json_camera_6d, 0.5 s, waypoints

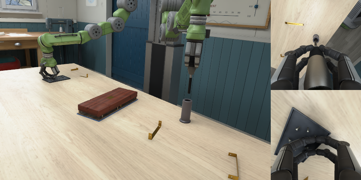R -558 -78 1459, -9 87 49, -99 -14 6, 0, tips 18 -7 130, 18 6 131, -18 6 130, -18 -6 130. L 225 -104 878, -5 95 32, 34 -29 90, 13, tips 19 15 144, 18 -13 144, -18 -13 145, -18 15 144. Base. Camera 423, 5 -95 -32
{"right": {"position": [-0.558, -0.078, 1.459], "rotation": [-0.117, 0.477, -0.871, -0.989, -0.139, 0.057], "gripper": 0.000, "thumb": [0.018, -0.007, 0.130], "index": [0.018, 0.006, 0.131], "middle": [-0.018, 0.006, 0.130], "ring": [-0.018, -0.006, 0.130]}, "left": {"position": [0.225, -0.104, 0.878], "rotation": [-0.941, -0.150, 0.304, 0.336, -0.285, 0.898], "gripper": 0.013, "thumb": [0.019, 0.015, 0.144], "index": [0.018, -0.013, 0.144], "middle": [-0.018, -0.013, 0.145], "ring": [-0.018, 0.015, 0.144]}, "base": [0.000, 0.000, 0.000]}

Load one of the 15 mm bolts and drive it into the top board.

{"right": {"position": [-0.545, -0.096, 1.442], "rotation": [-0.065, 0.439, -0.896, -0.995, -0.094, 0.026], "gripper": 0.000, "thumb": [0.018, -0.006, 0.129], "index": [0.018, 0.003, 0.130], "middle": [-0.018, 0.003, 0.129], "ring": [-0.018, -0.004, 0.128]}, "left": {"position": [0.143, -0.092, 0.876], "rotation": [-0.900, -0.299, 0.318, 0.410, -0.326, 0.852], "gripper": 0.000, "thumb": [0.018, 0.000, 0.137], "index": [0.021, 0.011, 0.132], "middle": [-0.015, 0.012, 0.132], "ring": [-0.015, -0.011, 0.130]}, "base": [0.000, 0.000, 0.000]}
